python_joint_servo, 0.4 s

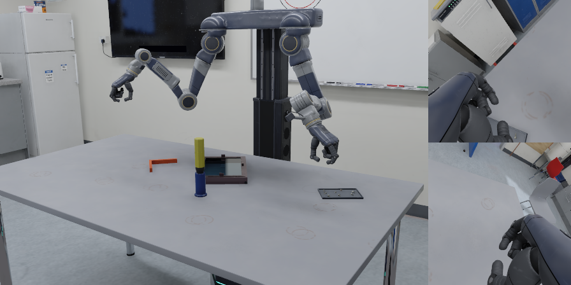R joints 59 30 -20 105 12 -96 2, 423 -489 293, 0 0 -100, 82 -57 0, 8, tips 17 30 107, 18 63 108, 7 43 74, -10 40 66, -21 39 60. L joints -85 -22 101 98 -11 -85 64, 377 477 141, 0 0 -100, -21 -98 0, 16, tips 17 -25 106, 17 -69 107, 6 -44 74, -10 -40 66, -22 -39 59. Torso joints 690. Base. Camera 1803 1053 602, -78 -58 -24, -59 81 -2
right.servo_j([1.038, 0.530, -0.354, 1.835, 0.211, -1.679, 0.037])
right.gripper.move(0.008)
right.move_thumb(0.017, 0.030, 0.107)
right.move_index(0.018, 0.063, 0.108)
right.move_middle(0.007, 0.043, 0.074)
right.move_ring(-0.010, 0.040, 0.066)
right.move_little(-0.021, 0.039, 0.060)
left.servo_j([-1.483, -0.382, 1.763, 1.713, -0.195, -1.486, 1.110])
left.gripper.move(0.016)
left.move_thumb(0.017, -0.025, 0.106)
left.move_index(0.017, -0.069, 0.107)
left.move_middle(0.006, -0.044, 0.074)
left.move_ring(-0.010, -0.040, 0.066)
left.move_little(-0.022, -0.039, 0.059)
torso.move(0.690)
base.move(0.000, 0.000, 0.000)

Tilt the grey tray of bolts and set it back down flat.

left.servo_j([-1.515, -0.283, 1.760, 1.514, -0.360, -1.443, 1.410])
left.move_thumb(0.017, -0.025, 0.107)
left.move_ring(-0.010, -0.040, 0.065)
